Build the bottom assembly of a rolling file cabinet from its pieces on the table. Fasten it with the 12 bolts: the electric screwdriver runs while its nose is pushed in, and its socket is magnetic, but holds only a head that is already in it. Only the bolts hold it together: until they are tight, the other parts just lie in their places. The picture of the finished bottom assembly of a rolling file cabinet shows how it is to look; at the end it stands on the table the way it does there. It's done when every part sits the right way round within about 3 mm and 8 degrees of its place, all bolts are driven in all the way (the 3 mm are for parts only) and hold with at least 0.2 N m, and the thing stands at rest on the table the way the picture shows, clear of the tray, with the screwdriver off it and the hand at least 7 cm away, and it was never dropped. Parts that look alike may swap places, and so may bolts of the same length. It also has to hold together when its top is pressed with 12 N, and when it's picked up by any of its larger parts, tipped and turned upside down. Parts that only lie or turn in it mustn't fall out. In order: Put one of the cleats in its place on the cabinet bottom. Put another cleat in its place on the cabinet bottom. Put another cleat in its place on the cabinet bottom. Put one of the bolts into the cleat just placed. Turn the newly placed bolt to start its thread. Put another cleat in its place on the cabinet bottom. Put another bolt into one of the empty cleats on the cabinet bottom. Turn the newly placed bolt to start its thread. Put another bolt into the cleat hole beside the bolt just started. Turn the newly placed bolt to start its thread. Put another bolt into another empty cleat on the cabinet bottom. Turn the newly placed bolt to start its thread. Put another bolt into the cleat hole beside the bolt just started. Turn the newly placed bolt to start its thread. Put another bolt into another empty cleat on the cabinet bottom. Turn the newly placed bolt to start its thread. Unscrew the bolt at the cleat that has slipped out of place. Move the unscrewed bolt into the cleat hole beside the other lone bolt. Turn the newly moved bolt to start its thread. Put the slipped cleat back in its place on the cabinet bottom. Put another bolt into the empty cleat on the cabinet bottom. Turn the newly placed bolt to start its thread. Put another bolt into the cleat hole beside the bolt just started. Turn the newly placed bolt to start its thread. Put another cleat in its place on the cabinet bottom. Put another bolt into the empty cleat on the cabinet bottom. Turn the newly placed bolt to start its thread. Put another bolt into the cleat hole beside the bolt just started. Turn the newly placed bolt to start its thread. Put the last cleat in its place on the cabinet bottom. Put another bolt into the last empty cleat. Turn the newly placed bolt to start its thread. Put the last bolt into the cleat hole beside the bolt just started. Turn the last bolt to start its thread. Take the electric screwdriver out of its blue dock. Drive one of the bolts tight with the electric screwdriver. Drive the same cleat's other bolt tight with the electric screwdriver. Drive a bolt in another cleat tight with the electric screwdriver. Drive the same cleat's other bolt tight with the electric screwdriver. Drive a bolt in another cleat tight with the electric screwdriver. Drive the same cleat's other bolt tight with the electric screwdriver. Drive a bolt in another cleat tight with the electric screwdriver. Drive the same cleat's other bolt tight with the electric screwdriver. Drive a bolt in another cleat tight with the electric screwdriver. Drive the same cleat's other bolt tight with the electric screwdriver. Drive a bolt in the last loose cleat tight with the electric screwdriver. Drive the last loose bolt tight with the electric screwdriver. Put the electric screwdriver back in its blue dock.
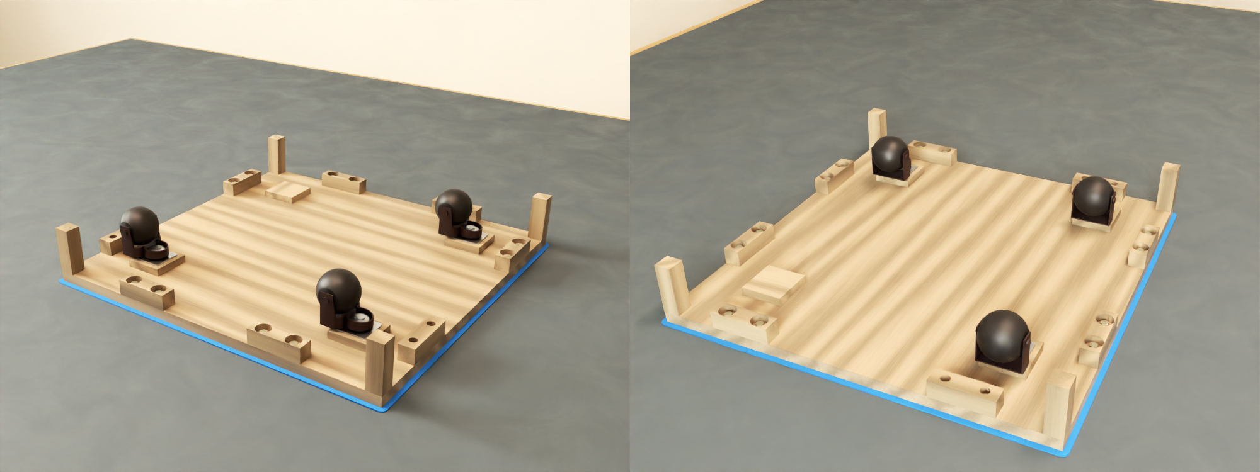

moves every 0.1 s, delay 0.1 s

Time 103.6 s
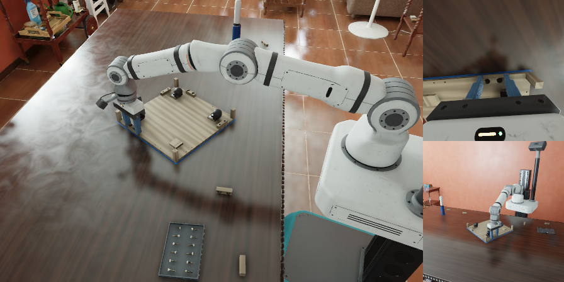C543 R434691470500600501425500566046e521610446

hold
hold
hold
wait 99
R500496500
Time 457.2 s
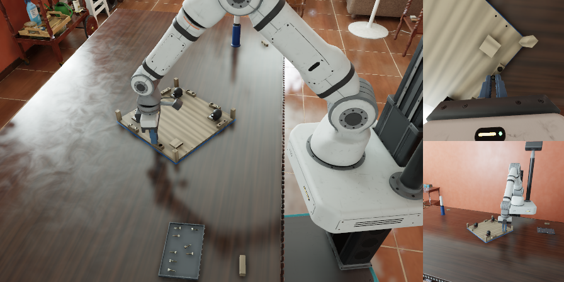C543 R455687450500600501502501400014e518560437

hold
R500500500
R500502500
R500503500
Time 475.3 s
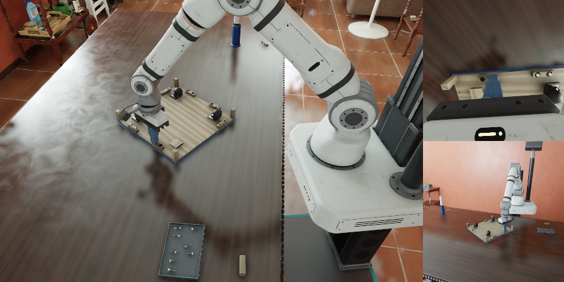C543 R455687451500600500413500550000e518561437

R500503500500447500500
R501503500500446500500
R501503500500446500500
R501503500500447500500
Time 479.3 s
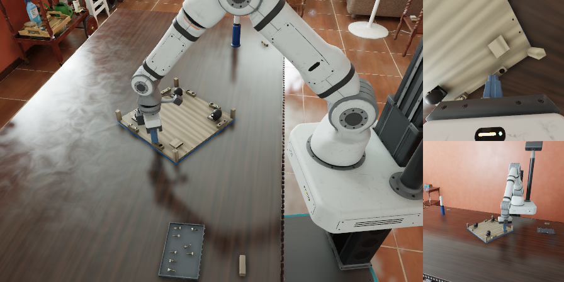C543 R455687450499600500512500401000e518560437

hold
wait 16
R501502501
R500500501
R500499501501500499514
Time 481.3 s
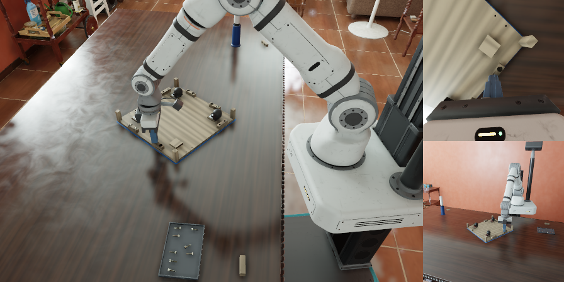C543 R455687450499600500501500400000e518560437

hold
R500499500500500500500
hold
hold
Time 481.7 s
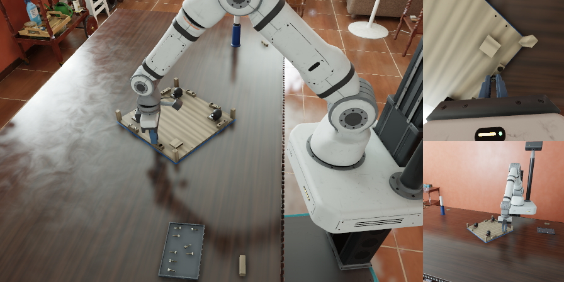C543 R455687450499600500502501400014e518560437

hold
R501501500
R501503500
R500503500
hold
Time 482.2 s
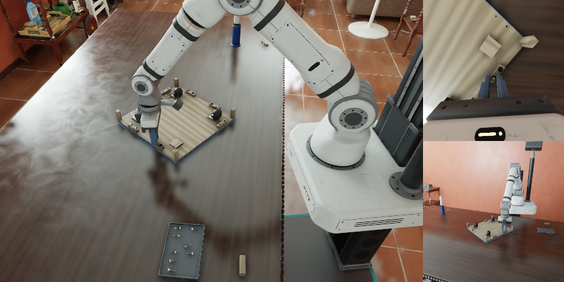C543 R455688450500600500501500400014e517561437

R500500500
R500500500500500500495
hold
R500500500500500500495
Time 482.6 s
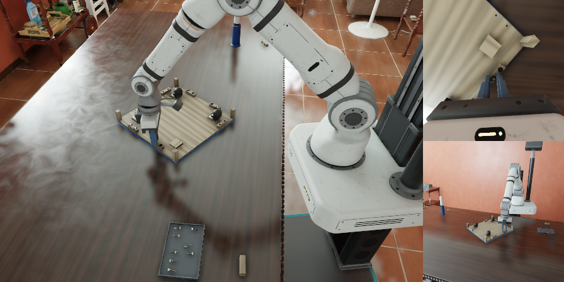C543 R455688450500600500501500400008e517561437

R501500500500500500497
hold
hold
hold
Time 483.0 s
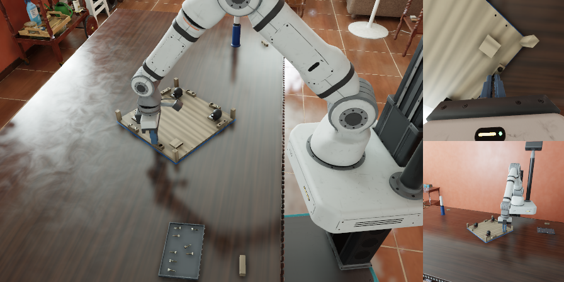C543 R455688450499600500502500400005e517561437

R500500500500500500497
hold
hold
R500500501500500500504
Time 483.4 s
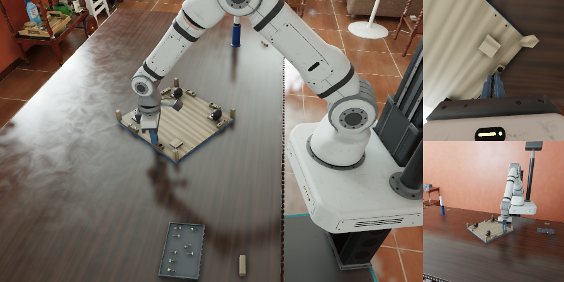C543 R455688450499600500502500400005e517561437

hold
hold
hold
hold
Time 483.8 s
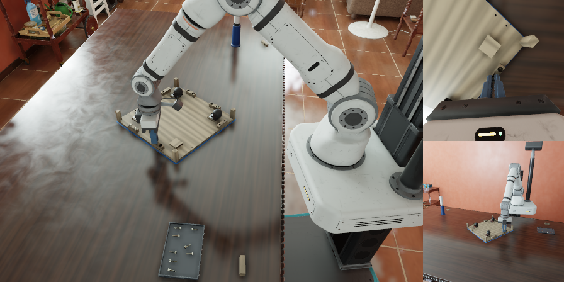C543 R455688450499600500501500400005e517561437

hold
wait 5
R500499500
hold
R501498500
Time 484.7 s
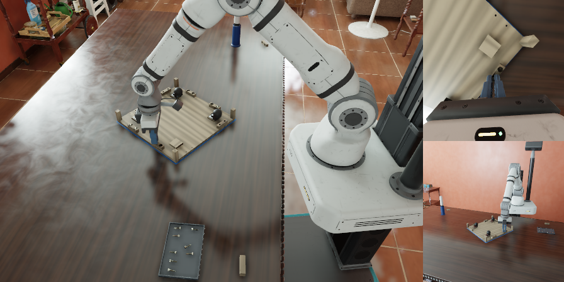C543 R455688450499600500502500400005e517561437

hold
R500500500
hold
hold
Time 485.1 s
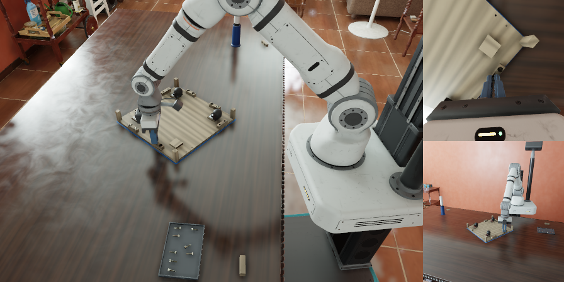C543 R455688450499600500502500400005e517561437

hold
hold
hold
hold
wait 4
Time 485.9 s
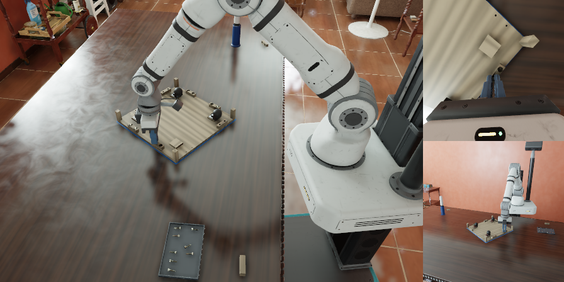C543 R455688450499600500502500400005e517561437

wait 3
R501500500500500500514
R501500500500500500508
hold
hold
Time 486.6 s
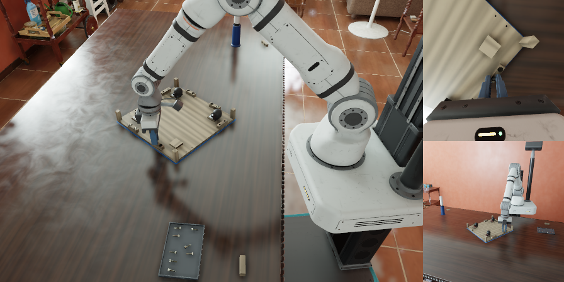C543 R455688450499600500502500400019e517561437

hold
hold
R500499500
R500498500
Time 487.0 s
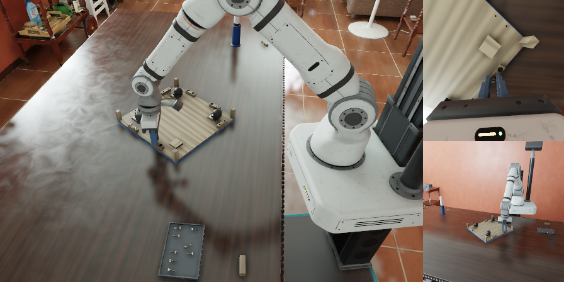C543 R455688450499600500502500400013e518561437

R500496500
R500495500
R500494500
R500495500
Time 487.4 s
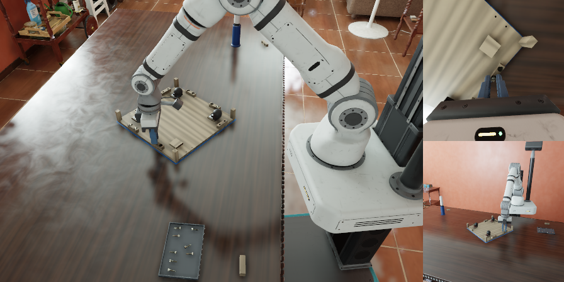C543 R455686450499600500502500400013e518560437

R500496500500496500500
R500497500500480500500
R500499500500463500500
R500500500500455500500
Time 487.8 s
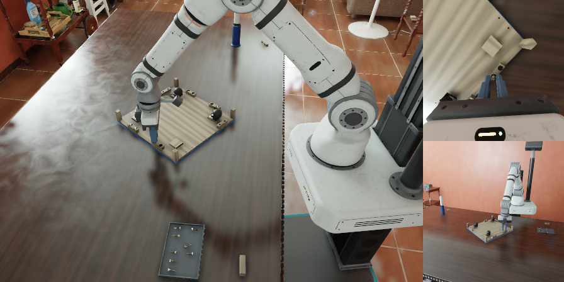C543 R455685450499600500514500401013e519559437

R500500500500454500500
R500500500500454500500
R500500500500454500500
R500500500500454500500
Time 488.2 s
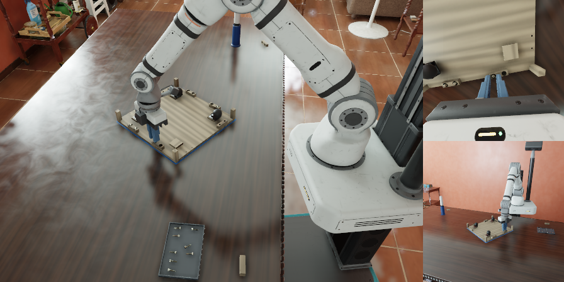C543 R455685450499600500578501438013e519559437

R501500500500458500500
R501500500500474500500
hold
hold
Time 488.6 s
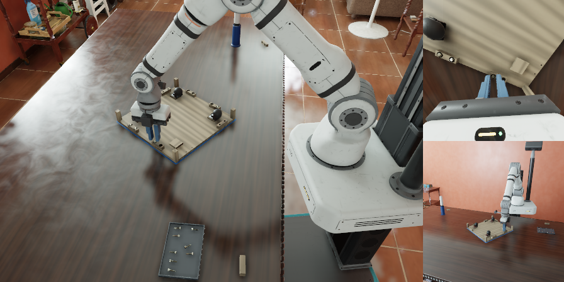C543 R455685450499600500598501480013e519559437

R500499500
hold
hold
hold
hold
R500500500
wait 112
R500499499
R500497496499498500500
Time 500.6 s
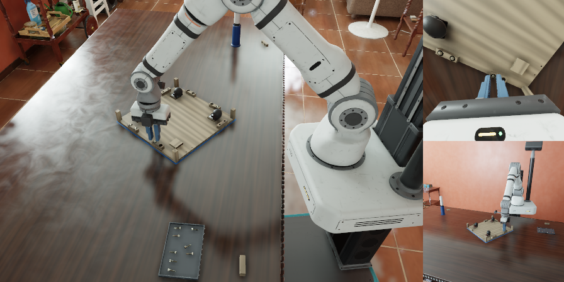C543 R455685450499600500598501481013e519559437

R501495492498496501500
R502496487496494501500
R502497481494492501500
R503498475493489500500
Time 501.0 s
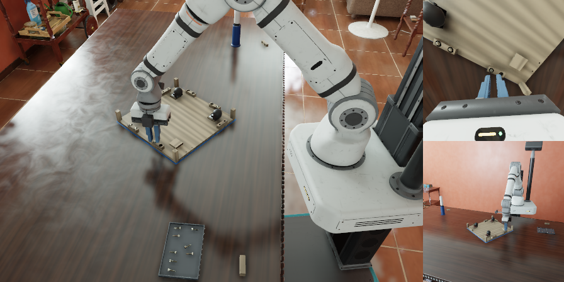C543 R456683445498600495599501488013e520558436

R504498469492487500500
R504499465490486500500
R504500464489485499500
R504500464489484499500
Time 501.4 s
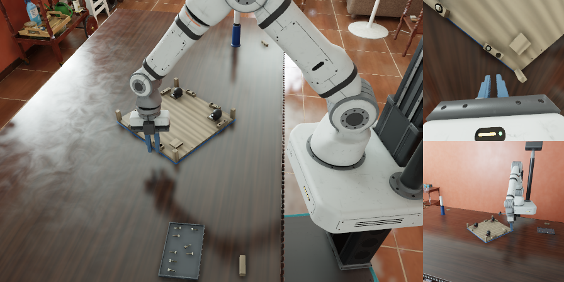C543 R457683430501598481600501510013e520557432

R505500463490484499500
R505500462490485498500
R505500462489485497500
R506500463490484496500
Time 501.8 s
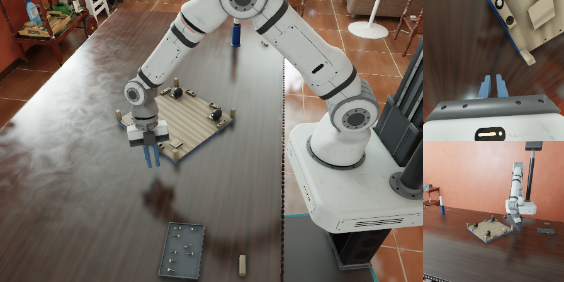C543 R459683416508595469595501530013e518559429

R507499464490484496500
R508499465490485495500
R507499466491485494500
R507499466491484494500
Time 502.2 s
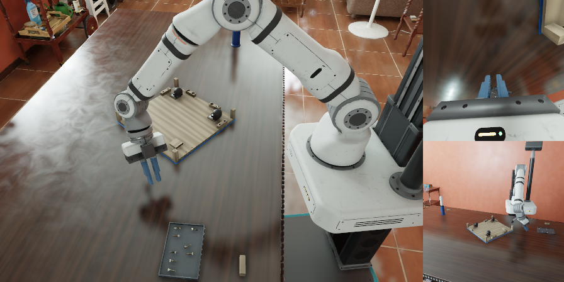C543 R463682399525588459584501554013e513564422

R507500466491484494500
R507499466492485493500
R507499467492485493500
R507499466492484493500
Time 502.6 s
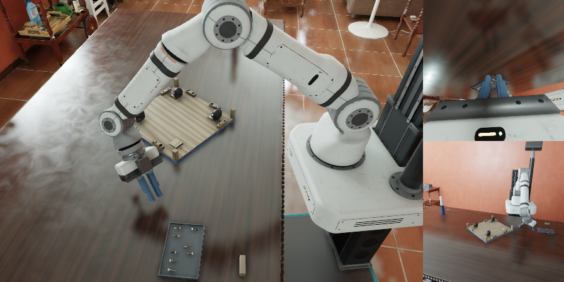C543 R466682384543579457570501572013e508572415

R507500466493484492500
R507500467494485491500
R507500468494485491500
R507500468494485491500
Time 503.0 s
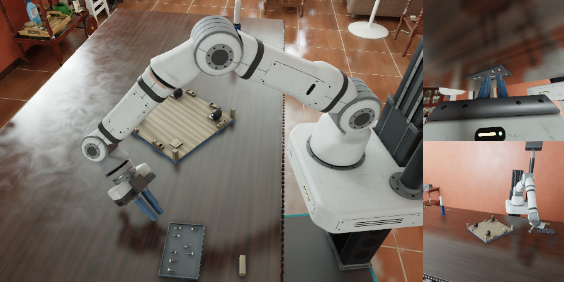C543 R469682370562569463551501586013e503582405

R506500467495485491500
R506501469496485491500
R506502473497487492500
R505503477497489492500
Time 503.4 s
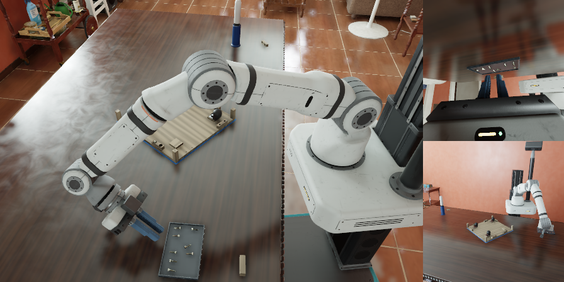C543 R471682358576559473533501594013e500593396

R504504480498490493500
R504505484499492495500
R504505488499494496500
R502506493
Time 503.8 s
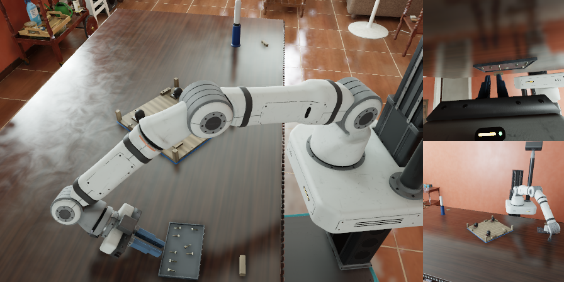C543 R473684350584551483519501598013e499608387

R500508497499499499500
hold
hold
R500500500500500500500
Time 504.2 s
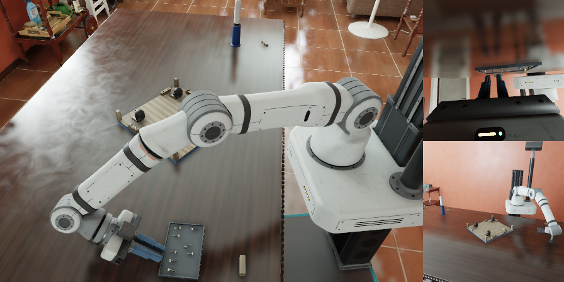C543 R473686349585550484518501598013e498611387

hold
hold
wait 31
R501500500
R503500499500499500500
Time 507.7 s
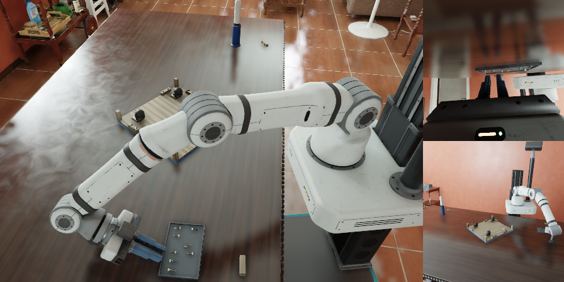C543 R473686349585550484518501598013e498611387

R505500499
R506501500500498500500
R506501500
R505501499500499500500
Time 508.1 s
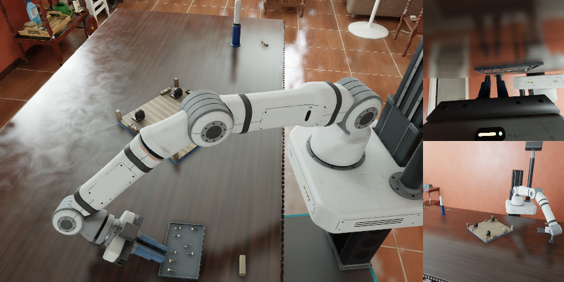C543 R475687349585550486516501599013e499609386

R505501499500499500500
R504501499500498500500
R504501499
R504502499500499500500
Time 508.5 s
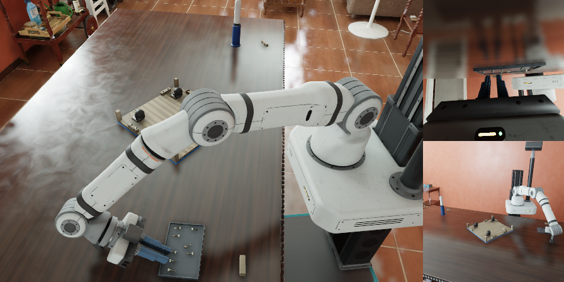C543 R477687349586550487514501599013e499609385

R505502499500499500500
R505503499
R504503499
R502504500
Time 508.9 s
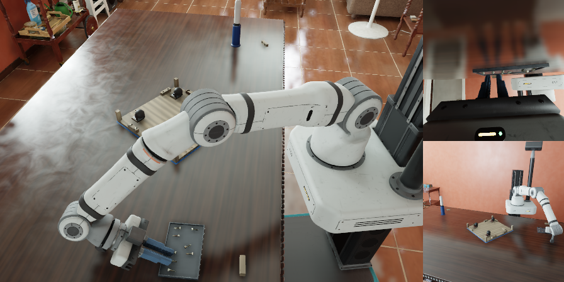C543 R479688348586550488513501599013e500608384

R501504500
hold
R500501501
R500502501
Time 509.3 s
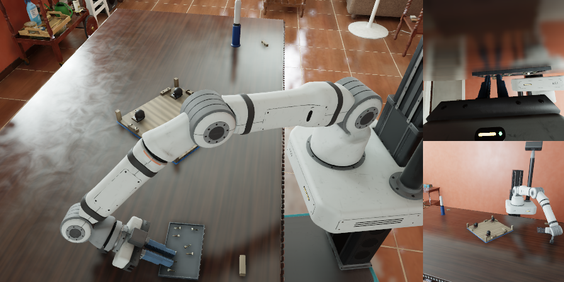C543 R479690348586550488513501599013e500609384

hold
R500501500
R500501500
hold
R500500500
hold
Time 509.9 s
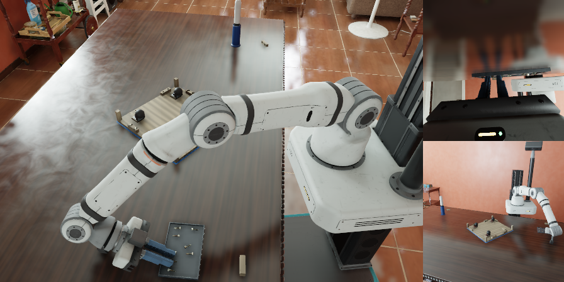C543 R479690348586550488513501599013e500609384

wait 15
R501500500500500500495
hold
hold
R500500500500500500497
hold
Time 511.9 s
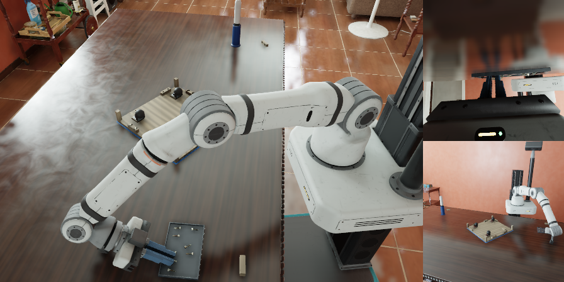C543 R479690348586550488513501599006e500609384

hold
R500500500500500501497
hold
R500500500500500500504
